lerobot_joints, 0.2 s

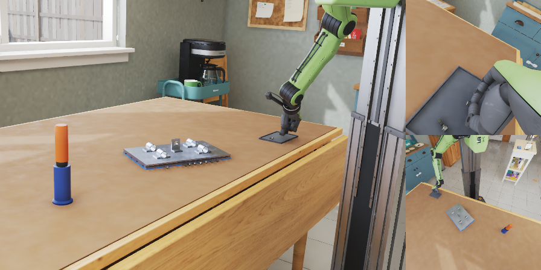R joints -47 37 73 -51 157, -29 -553 12, 13 -13 -98, -66 -75 1, 0, tips 18 38 106, 19 52 108, 7 45 63, -10 43 56. Torso joints 877. Base. Camera 661 1141 466, -21 -95 -25, -98 20 5
{"j1.pos": -47.4, "j2.pos": 36.8, "j3.pos": 72.9, "j4.pos": -51.0, "j5.pos": 156.6, "grip.pos": 0, "thumb_x.pos": 17.5, "thumb_y.pos": 38.2, "thumb_z.pos": 105.7, "index_x.pos": 19.1, "index_y.pos": 51.7, "index_z.pos": 107.9, "middle_x.pos": 6.6, "middle_y.pos": 44.8, "middle_z.pos": 63.0, "ring_x.pos": -9.9, "ring_y.pos": 42.9, "ring_z.pos": 55.6, "t1.pos": 876.8, "forward.pos": 0.0, "left.pos": 0.0, "turn_left.pos": 0.0}

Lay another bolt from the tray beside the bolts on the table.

{"j1.pos": -47.3, "j2.pos": 37.0, "j3.pos": 73.2, "j4.pos": -51.0, "j5.pos": 156.3, "grip.pos": 0, "thumb_x.pos": 18.5, "thumb_y.pos": 41.4, "thumb_z.pos": 103.6, "index_x.pos": 20.3, "index_y.pos": 48.1, "index_z.pos": 105.5, "middle_x.pos": 6.6, "middle_y.pos": 44.6, "middle_z.pos": 63.6, "ring_x.pos": -9.9, "ring_y.pos": 42.4, "ring_z.pos": 56.0, "t1.pos": 876.9, "forward.pos": 0.0, "left.pos": 0.0, "turn_left.pos": 0.0}
